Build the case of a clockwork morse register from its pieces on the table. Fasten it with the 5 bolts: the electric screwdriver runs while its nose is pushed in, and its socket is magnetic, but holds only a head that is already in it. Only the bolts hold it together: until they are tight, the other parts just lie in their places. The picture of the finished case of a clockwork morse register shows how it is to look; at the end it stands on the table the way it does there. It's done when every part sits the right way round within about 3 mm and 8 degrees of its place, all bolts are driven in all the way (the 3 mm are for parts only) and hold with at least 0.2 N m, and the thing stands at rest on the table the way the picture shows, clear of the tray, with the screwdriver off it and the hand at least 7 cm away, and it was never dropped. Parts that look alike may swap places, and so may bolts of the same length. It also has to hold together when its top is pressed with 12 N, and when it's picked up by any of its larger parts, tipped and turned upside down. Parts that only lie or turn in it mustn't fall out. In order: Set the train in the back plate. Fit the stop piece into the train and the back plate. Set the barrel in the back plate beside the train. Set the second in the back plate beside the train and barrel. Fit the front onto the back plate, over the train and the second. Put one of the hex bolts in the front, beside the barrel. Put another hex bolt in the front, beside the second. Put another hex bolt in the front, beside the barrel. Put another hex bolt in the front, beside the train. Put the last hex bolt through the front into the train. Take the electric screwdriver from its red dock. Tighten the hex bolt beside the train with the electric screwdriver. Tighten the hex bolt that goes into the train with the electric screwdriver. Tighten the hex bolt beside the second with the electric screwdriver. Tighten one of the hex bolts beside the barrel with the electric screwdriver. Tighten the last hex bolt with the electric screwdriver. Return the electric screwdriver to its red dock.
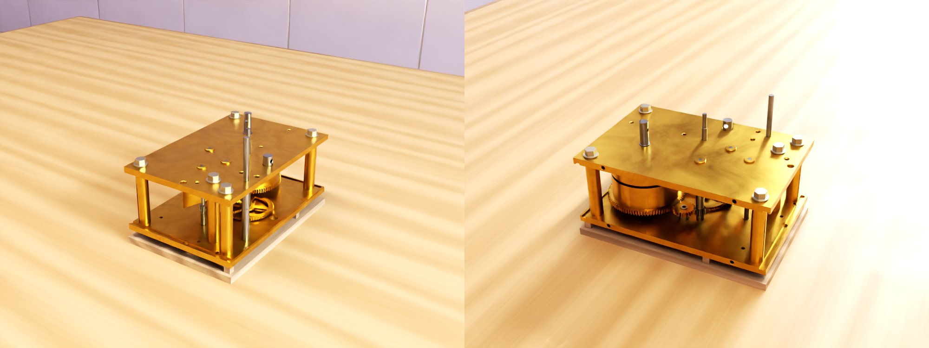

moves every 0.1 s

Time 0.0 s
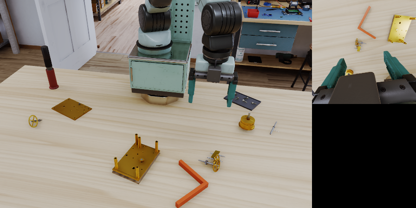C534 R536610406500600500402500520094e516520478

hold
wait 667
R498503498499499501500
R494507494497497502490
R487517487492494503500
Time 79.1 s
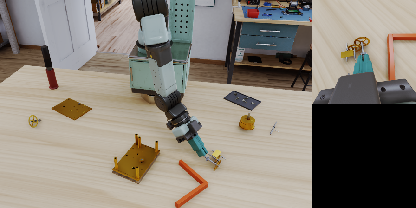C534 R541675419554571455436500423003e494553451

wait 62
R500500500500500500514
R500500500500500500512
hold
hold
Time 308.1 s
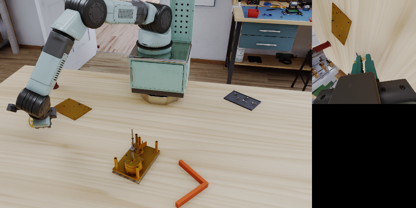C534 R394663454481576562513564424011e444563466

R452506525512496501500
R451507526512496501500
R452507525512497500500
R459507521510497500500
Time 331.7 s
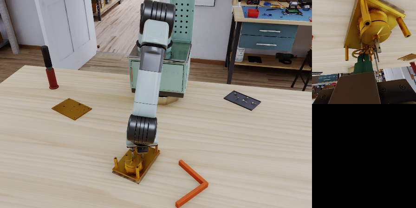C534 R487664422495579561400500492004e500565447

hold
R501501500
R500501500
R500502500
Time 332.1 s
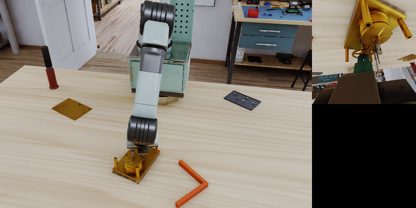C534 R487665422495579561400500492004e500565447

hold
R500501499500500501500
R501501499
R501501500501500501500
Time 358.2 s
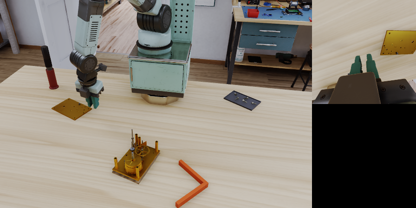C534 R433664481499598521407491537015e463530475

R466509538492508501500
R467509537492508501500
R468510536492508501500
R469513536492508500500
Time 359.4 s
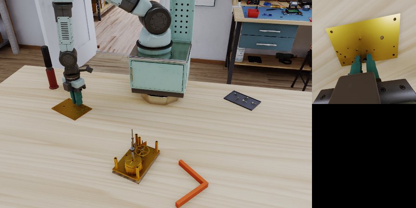C534 R409680508501600500417500556015e423541512

hold
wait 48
R500502499
R499504499
R499504499
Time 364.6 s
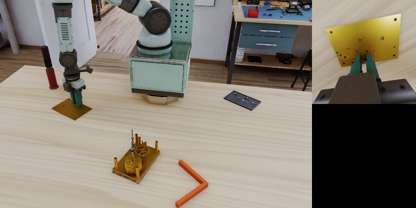C534 R409681508501600500417500556015e423542512

R499503500
R499503500
R500503500
R500502500
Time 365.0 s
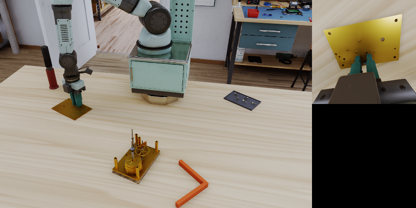C534 R408682508501600501417500556015e422543512

R500502499
R499502499
R500502500
R500503500
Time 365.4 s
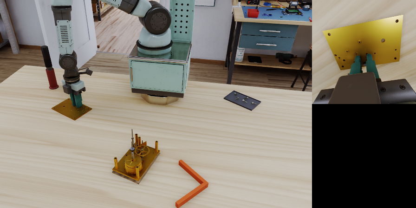C534 R408683508501600500417500556015e422544511

R500503500
R500500500
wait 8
R500500500500500500493
hold
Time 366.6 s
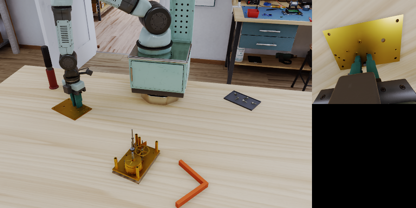C534 R408683508501600500417500556010e422544511

hold
hold
R500500500500500500497
hold
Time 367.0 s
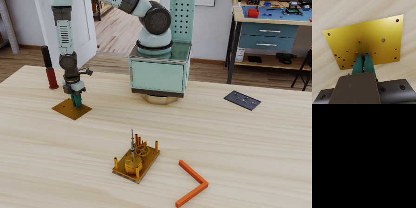C534 R408683508500600501417500556007e422544511

hold
R500499500
R499497499
R499492498
R498487497501500499500
R497480496503500497500
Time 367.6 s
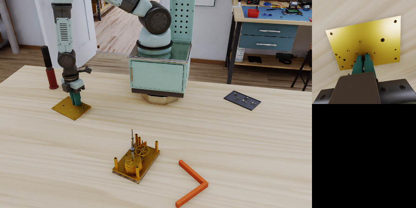C534 R408680507502600502418500557008e424542510

R495478493505500496500
R493479491507500496500
R491480489508500495500
R489481488509500494500
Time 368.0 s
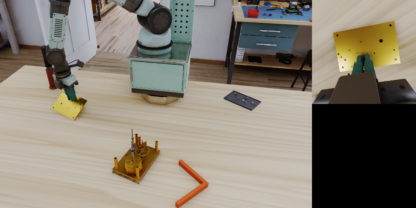C534 R405670503510599513418500557008e430538501

R488484487509500493500
R487486484511500493500
R487488482512500492500
R487491481512500492500
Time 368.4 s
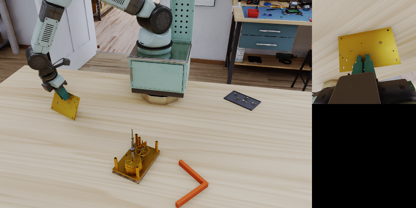C534 R400665496522593530418501557008e433542491

R486494481512499492500
R487497481513499492500
R489499483512500493500
R492501487509500494500
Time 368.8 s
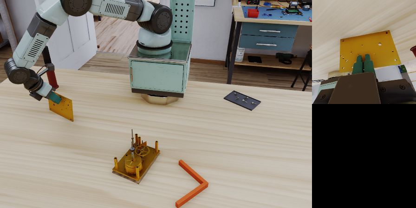C534 R395664488532583546418500557008e431557482

R494501492506500496500
R497501495503499498500
R499500498501499499500
hold
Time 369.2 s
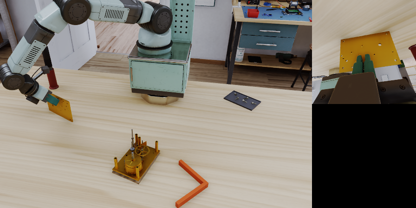C534 R394664486535579550418501557007e430563480

R500500500500500500500
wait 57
R499500498
R498500497
hold
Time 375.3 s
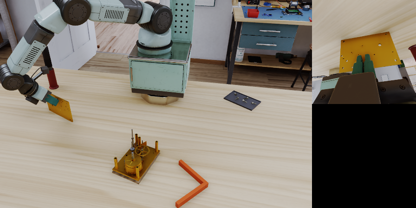C534 R393664486535579550418501557007e429564480

hold
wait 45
R500501500500500500508
hold
hold
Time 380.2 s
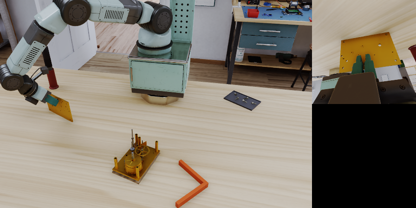C534 R393664486535579550418501557015e429564480

hold
hold
R499497500500501501500
R498494499500503502500
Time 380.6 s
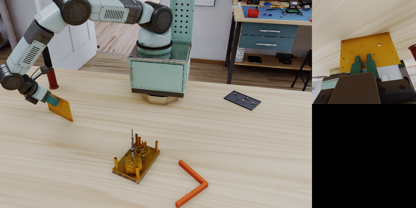C534 R393663485535580549418500558015e429564480

R498489498499508505500
R497485499499514509500
R498487501499518511500
R499493502498521512500
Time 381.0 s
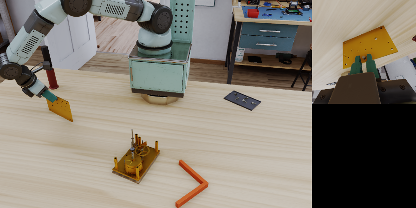C534 R392658485533585540434491574015e431557482

R499495503497522512500
R499495504497523511500
R499495504497524509500
R500496503497524508500
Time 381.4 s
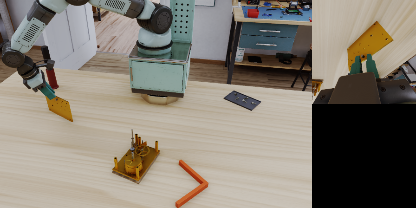C534 R392656487531592525466486593015e433549486

R500495504497523508500
R499494505497524507510
R500495504497525506500
R500495503496524505500
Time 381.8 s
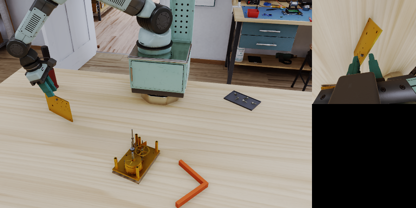C534 R392654489527596509505489599025e434542490

R500494504496524504500
R500495504496525503500
R500495503496525502500
R499495504496524501500
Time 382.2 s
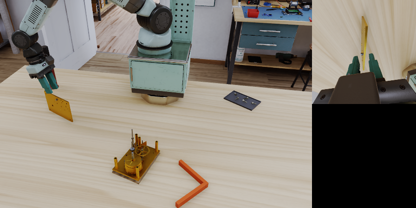C534 R391652490524597494542496591025e435537495

R499500503496519500500
R500507502497513500500
R500510501498507500500
R500509500499503500500
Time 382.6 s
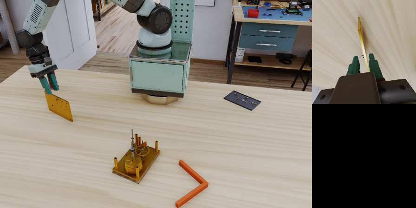C534 R391654491522597486557499582025e433537498

R500506500
hold
hold
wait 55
R500501500
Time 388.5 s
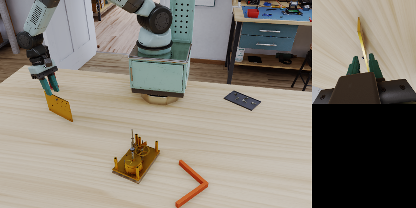C534 R391655491522597486557499582025e432537498

R500502500
R500506501
R501511501
R501514500
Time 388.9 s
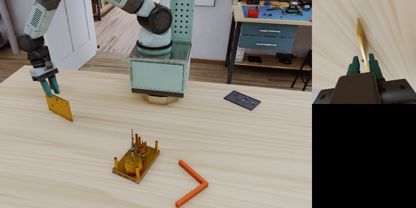C534 R391659491522597486557499582025e431539498

R500515500499500500500
R500512500
R500507500
hold
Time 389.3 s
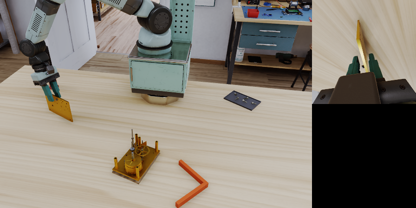C534 R391663491522596485557500582025e429542498

R500501501
R500500500500500500475
hold
R500500500
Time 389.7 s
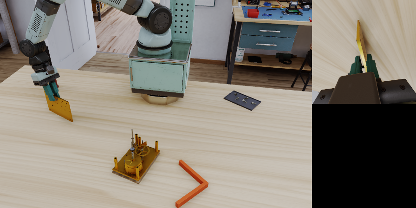C534 R391663491522596485557500582009e429542498

hold
hold
hold
hold
hold
hold
R500500500
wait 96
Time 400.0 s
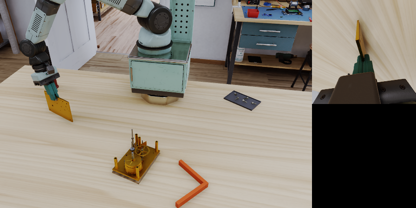C534 R392663491522596485557500582005e428542498

R500500500499500501500
R501499501498500502500
R502497503495500504500
R504495506492500506500
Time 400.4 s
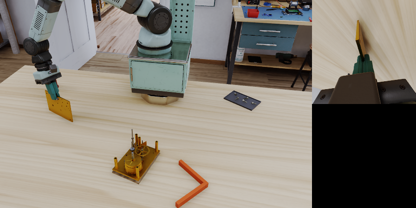C534 R392663492518596479557507582005e428540501

R506491508488499508500e499481533
R508488507484498508500
R510485499482495507500
R511485486482491506500
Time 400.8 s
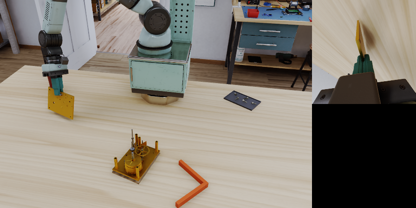C534 R396659493508590458550533580005e427533519

R512489472484487504500
R514493461486484501500
R517494455487482498500
R520493453487480498500
